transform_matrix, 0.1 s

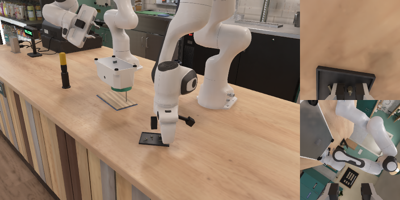R 419 -109 330, -42 87 -27, -54 0 84, 30. L 494 427 20, 0 0 -100, 66 75 0, 14. Camera 1115 960 547, -65 -64 -42, -71 70 2
right matrix: -0.732 -0.535 -0.422 0.419 -0.500 0.001 0.866 -0.109 -0.463 0.845 -0.268 0.330; gripper: 0.030
left matrix: -0.753 0.658 -0.003 0.494 0.658 0.753 0.001 0.427 0.003 -0.001 -1.000 0.020; gripper: 0.014

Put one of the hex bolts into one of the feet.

right matrix: -0.732 -0.535 -0.422 0.419 -0.500 0.001 0.866 -0.110 -0.463 0.845 -0.268 0.330
left matrix: -0.753 0.658 -0.003 0.494 0.658 0.753 0.002 0.427 0.003 -0.001 -1.000 0.018
